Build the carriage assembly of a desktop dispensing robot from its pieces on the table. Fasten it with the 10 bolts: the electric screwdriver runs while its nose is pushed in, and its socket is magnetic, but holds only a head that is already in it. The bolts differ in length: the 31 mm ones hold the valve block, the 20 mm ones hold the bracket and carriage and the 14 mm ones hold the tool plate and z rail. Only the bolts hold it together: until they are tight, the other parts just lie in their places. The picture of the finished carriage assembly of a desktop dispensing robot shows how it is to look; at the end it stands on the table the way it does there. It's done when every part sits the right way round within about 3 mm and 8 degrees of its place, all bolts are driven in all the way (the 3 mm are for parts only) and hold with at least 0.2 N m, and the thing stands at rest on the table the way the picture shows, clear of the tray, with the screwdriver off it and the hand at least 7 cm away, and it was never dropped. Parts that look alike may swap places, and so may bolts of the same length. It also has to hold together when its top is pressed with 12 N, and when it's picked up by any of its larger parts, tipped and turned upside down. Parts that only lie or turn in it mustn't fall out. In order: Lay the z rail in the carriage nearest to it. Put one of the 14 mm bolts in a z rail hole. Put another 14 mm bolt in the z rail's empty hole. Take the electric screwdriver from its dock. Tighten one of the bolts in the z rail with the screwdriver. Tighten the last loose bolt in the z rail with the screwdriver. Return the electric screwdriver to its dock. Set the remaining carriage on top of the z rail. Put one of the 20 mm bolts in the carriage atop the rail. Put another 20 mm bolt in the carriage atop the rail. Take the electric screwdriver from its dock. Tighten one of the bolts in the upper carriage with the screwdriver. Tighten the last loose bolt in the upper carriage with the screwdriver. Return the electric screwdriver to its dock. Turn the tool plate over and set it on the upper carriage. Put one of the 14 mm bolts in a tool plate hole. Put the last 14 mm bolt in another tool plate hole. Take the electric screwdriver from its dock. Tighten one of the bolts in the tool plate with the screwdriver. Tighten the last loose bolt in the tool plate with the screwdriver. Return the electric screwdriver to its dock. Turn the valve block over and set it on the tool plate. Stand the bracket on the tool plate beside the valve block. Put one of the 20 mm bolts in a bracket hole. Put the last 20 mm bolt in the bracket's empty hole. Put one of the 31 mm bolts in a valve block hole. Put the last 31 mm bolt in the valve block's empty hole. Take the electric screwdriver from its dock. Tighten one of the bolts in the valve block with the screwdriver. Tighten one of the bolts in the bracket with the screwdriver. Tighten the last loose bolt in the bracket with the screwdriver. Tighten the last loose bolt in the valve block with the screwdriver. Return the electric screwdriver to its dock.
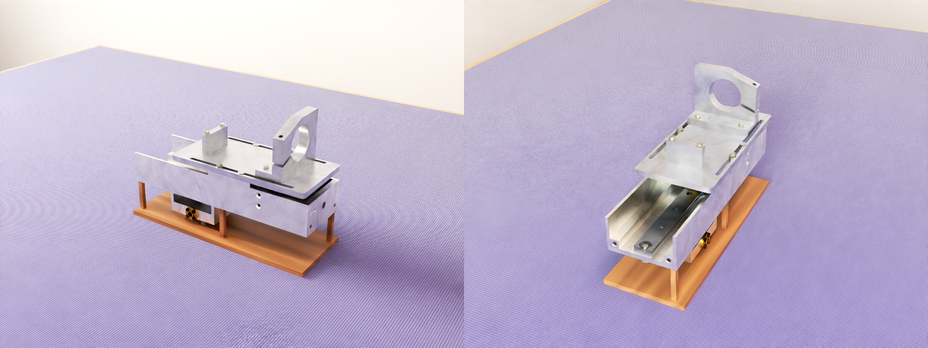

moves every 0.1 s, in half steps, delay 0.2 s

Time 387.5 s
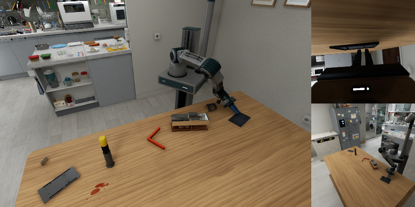C536 R654695485553550432579499561011e583601481

R505508495
R501506498
R500504500
R501504502
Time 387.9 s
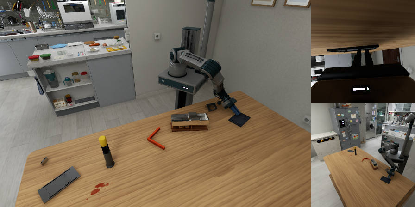C536 R656697484553550432579500561011e584603481

R500504500
hold
hold
hold
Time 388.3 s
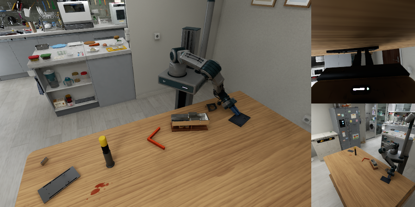C536 R656698484553550432579500561011e585604481

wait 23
R498502501500500500489
hold
hold
hold
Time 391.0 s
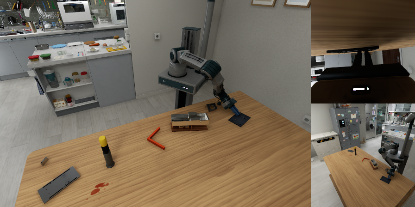C536 R656698484553550432579500561006e585604481

R500494500502500501500
R500482500
R488468495507500502500
R468458490515502502500e454438490
R446454484526502503500
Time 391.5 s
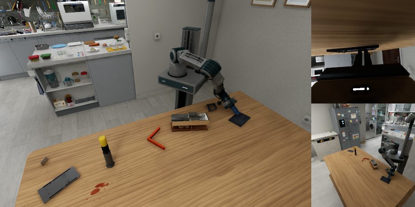C536 R656697484553551432579499561006e584602481

R424454481535504505500
R411458476541506506500
R405462472543506507500
R403468472546508510500
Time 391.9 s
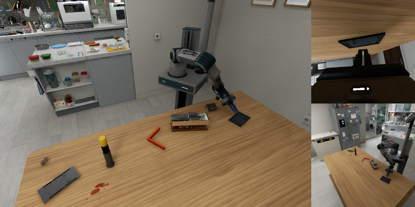C536 R646688481551562440580492559006e570587479

R404472474549510514500e413386546
R407476477549510514500
R413478478548510516500
R423482482543510515500
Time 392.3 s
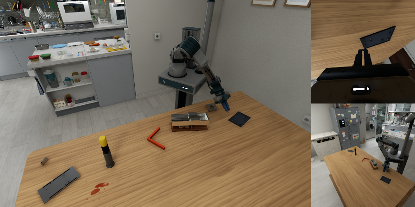C536 R626681476543581460584479550006e546567483

R448480483532510510500
R465484485521508509500e623434581
R471486485515506508500e626458574
R470488487515506508500
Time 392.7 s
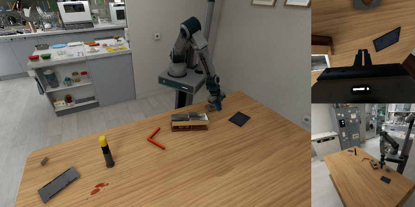C536 R611678472534593484589474536006e552546499

R468488488517506508500
R453486486522506513500
R431482481532510518500
R411478478540514525500
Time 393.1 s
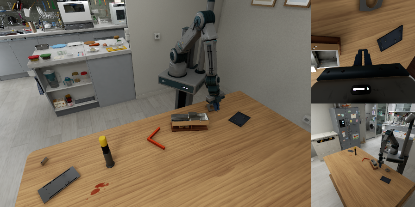C536 R605675470529595493592474530006e572540510

R402476475543516528500
R399478471541514528500
R396482468538514527500
R403492470532512525500
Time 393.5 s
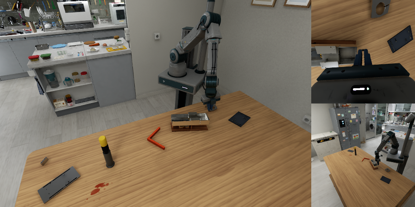C536 R589670466516598516597482516006e581543511

R417506477524510520500
R444518486516506514500
R473528493508502506500
R493524498
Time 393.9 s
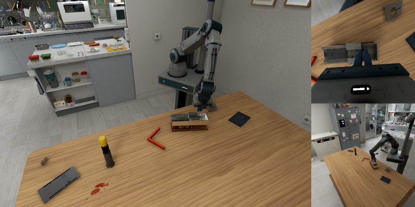C536 R569669460502593537600496505006e581552502

R501514502
hold
hold
hold
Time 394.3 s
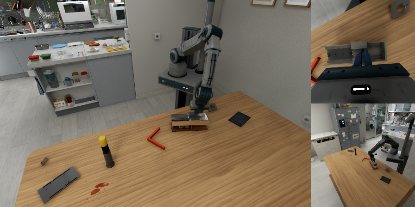C536 R566673459499592540600499504006e581557498

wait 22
R498506499
R498512499
R498516499
R498514501
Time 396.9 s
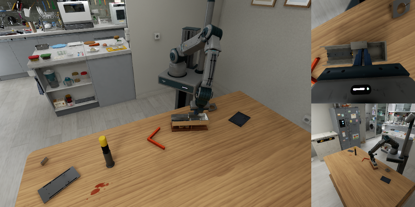C536 R566674459500592540600499504006e581557498

R498514501
R498514499
R499512498
R500504500
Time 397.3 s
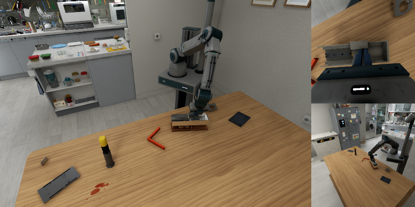C536 R565677459500592540600499504006e581559496

hold
R502500499
R500502500
R499502502
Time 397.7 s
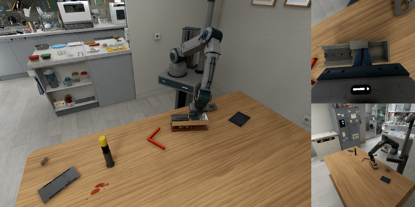C536 R565678459500592540600499504006e581560496

R497500503
R496500501
R498500499
R499500496
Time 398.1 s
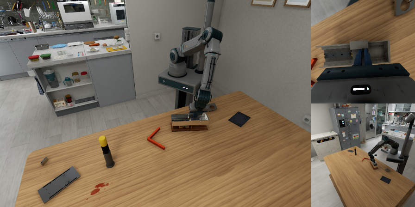C536 R565678459500592540600499504006e581560496

R501500498
hold
R502502501
R502500501
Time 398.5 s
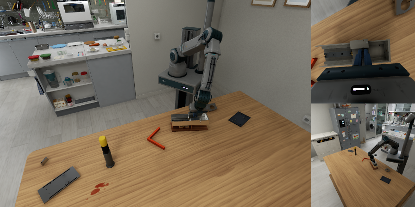C536 R565678459500592540600499504006e581561495

R503500503
R499500504
R499502502
R498500499
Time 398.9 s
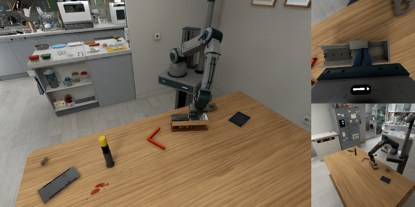C536 R566678459500592540600499504006e581560495

hold
hold
hold
hold
hold
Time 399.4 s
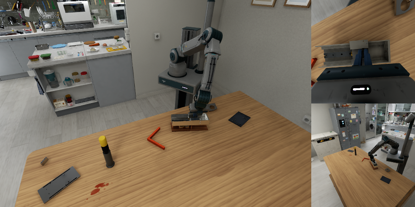C536 R565678459500592540600499504006e581560495

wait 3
R500500500
R502502499
R500502500
hold
hold
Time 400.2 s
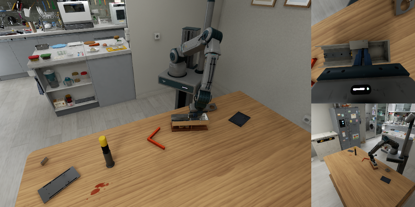C536 R565679459500592540600499504006e581561495

hold
R498500499
R499500498
R499502498
R500502500
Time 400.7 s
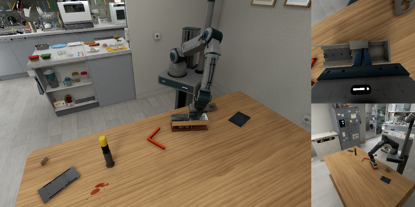C536 R565679459500592540600499504006e581561495

hold
hold
hold
hold
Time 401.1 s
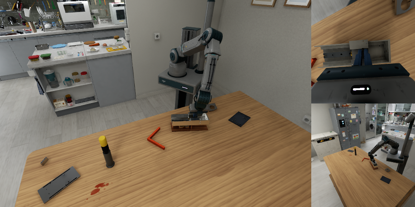C536 R565679459500592540600499504006e581561495

hold
hold
hold
hold
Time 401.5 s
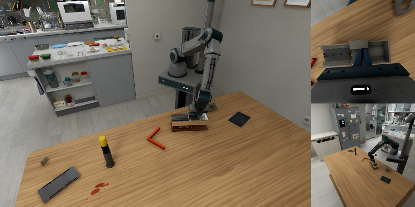C536 R565679459500592540600499504006e581561495

hold
hold
hold
hold
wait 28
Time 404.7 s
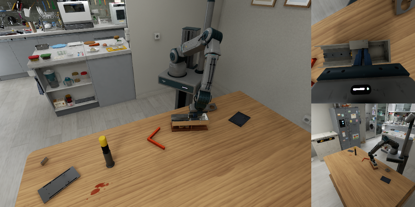C536 R565679459500592540600499504006e581561495

hold
hold
hold
hold
hold
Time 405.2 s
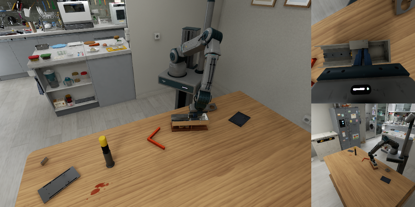C536 R565679459500592540600499504006e581561495

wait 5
R498504501
R498508501
R498510501
R499508498500500500514
R499506498500500500505
hold
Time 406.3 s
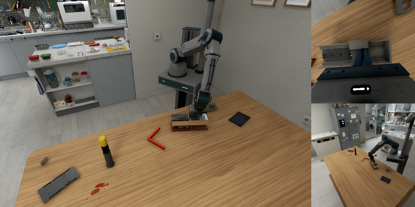C536 R565680459500592540600499504006e581562495

hold
R499496502
R500490500
R500480500
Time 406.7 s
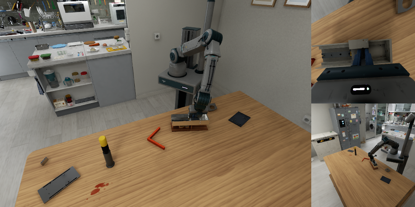C536 R565681459500592540600499504011e581562494

R500466500
R499456502
R501450502
R501450502e508476523
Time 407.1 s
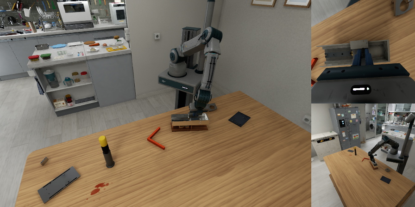C536 R565676459500592540600499504011e581560496

R500460500
R500474500e514494513
R499488498
hold
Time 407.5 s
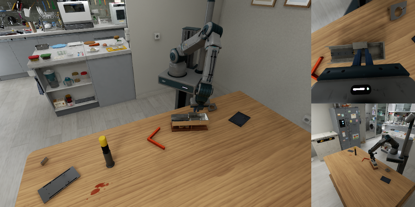C536 R565668459500592540600499504011e582555500

hold
hold
hold
hold
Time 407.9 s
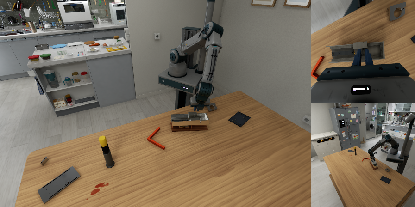C536 R565666459500592540600499504011e583555501

R496500501 B500500493
R483500498500504500500 B500500478
R462500496500510500500 B500500458
R439500496500514500500 B500500442
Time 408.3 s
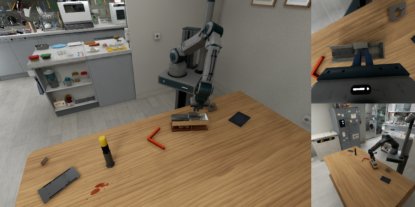C536 R565666459500592540600499504011e583555501

R434500501500514500500 B500500434
R452500505500512500500 B500500436
R483500505 B500500446
R514500498500496500500 B500500463
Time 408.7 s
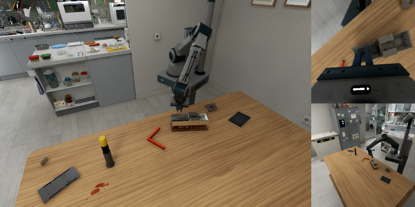C536 R533666460510592539598499478011e566555495

R544500492500488500500 B501500483
R561498488500486500500 B506500497
R559500488500486500500 B516500502
R539500492500490500500 B530500501
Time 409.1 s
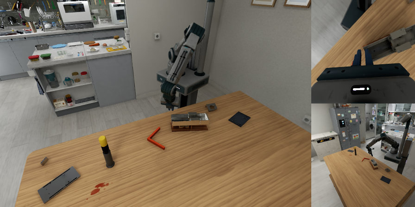C536 R526666461513592538596499472011e556555495

R515502494 B542500499
B553500498
B560500498
B566500499
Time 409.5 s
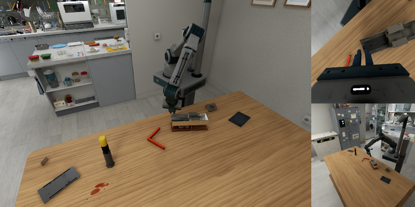C536 R524666451510592539597499478011e553555489

R500500500 B568500499
B568500499
B564500499
B558500499
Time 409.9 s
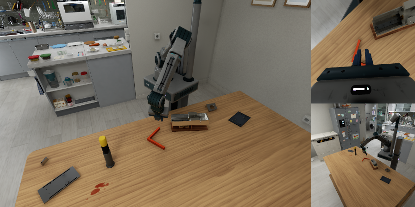C536 R503666434510592539597499477011e533555472

B549500500
R502498501500498500500 B538500500
B526500500
B512500500
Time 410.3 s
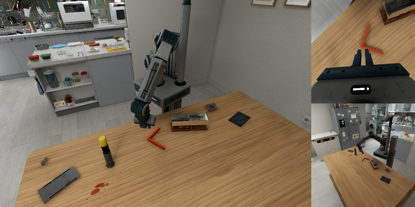C536 R485666419510592539597499477011e515555456

hold
hold
hold
hold
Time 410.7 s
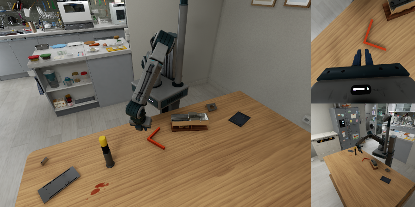C536 R482666416510592539597499478011e510555452

hold
hold
hold
hold
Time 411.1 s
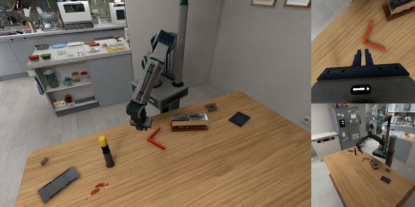C536 R482666416510592539598499478011e510555452

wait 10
R500498500
R500488500500498500500
R495476497498494499500
R485464490494482493500
R471460483491466488500
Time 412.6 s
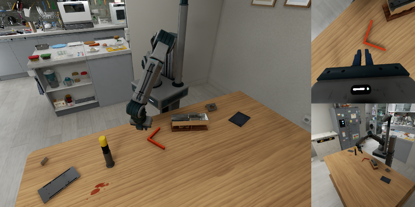C536 R482665416510592539598499479011e510554452

R460464475489452482500
R457468472487444481540
R457472470485440481540
R457474470485438481535
